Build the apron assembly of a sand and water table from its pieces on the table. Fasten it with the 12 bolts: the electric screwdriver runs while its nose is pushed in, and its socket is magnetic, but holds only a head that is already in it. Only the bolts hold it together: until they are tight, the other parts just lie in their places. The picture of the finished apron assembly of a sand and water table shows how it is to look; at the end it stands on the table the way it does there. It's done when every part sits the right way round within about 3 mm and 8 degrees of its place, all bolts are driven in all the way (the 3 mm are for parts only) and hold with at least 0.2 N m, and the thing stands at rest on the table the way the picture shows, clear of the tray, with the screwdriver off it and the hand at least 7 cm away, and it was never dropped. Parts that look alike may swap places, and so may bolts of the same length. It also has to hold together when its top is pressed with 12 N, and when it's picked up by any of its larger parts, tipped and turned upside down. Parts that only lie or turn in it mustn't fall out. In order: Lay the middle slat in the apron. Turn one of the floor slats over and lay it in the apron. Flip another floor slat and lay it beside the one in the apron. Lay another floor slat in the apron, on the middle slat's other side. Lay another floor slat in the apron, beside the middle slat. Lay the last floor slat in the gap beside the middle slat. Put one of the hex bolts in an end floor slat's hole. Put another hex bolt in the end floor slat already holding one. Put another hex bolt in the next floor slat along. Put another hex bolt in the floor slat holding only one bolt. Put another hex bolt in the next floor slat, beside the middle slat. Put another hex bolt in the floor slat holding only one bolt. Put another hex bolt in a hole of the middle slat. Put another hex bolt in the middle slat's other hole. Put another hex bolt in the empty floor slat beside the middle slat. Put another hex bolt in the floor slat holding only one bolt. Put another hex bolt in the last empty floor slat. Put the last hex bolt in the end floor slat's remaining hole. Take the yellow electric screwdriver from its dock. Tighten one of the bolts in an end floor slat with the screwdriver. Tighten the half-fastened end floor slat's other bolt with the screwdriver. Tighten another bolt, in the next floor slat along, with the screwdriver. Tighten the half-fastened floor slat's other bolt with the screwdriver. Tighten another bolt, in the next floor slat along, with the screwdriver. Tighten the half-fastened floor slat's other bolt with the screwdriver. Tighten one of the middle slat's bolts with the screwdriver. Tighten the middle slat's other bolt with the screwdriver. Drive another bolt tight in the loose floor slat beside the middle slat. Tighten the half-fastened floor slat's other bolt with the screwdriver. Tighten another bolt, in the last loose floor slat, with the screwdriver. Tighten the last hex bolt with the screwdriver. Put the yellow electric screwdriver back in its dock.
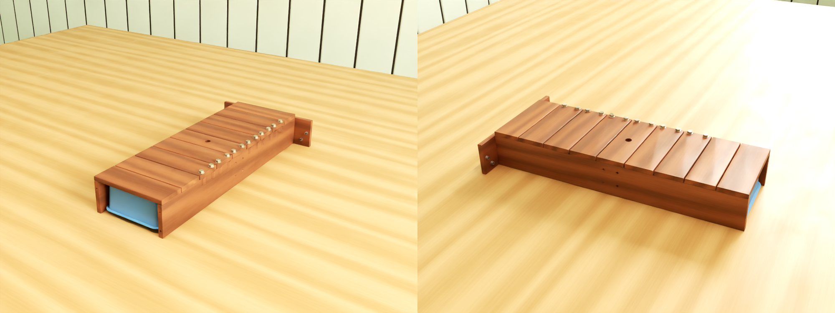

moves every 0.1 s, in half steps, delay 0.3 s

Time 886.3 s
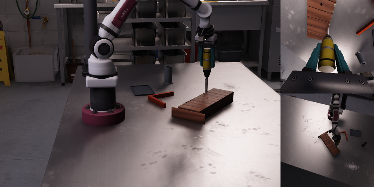C518 R573616704512596525411499546037

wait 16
R500504502498500500500
R502500502496500501500
R508500509491500506500
R514500518486500511500
R519504525480500514500
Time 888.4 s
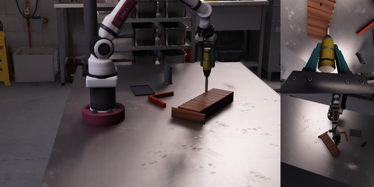C518 R574615704512596524411499546037

R525506530479500515500
R526506529479500515500
R524506528480498512500
R519506523484498510500
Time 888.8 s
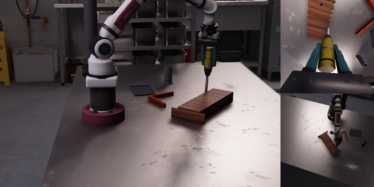C518 R576615707503599513411497546037

R512506518486500509500
R506504511491500506500
R503502505496500503500
R502498502500500500500
